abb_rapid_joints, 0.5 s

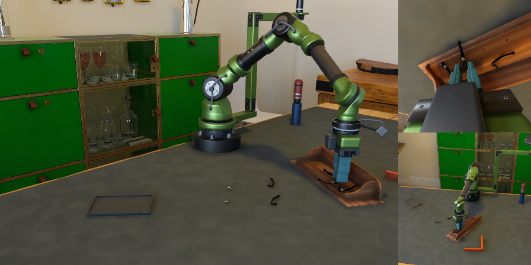R joints -20 46 -32 88 10 64 96, 482 -18 38, 0 0 -100, -72 70 0, 16. Camera 920 -933 443, -71 65 -29, 68 74 0
MoveAbsJ [-19.5,45.6,-31.9,87.9,10.0,63.8,96.2], vmax, fine, tool0;
g_MoveTo 15.9;

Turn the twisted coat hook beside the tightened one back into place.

MoveAbsJ [-19.4,46.0,-31.7,88.1,10.3,63.3,96.3], vmax, fine, tool0;
g_MoveTo 0.0;
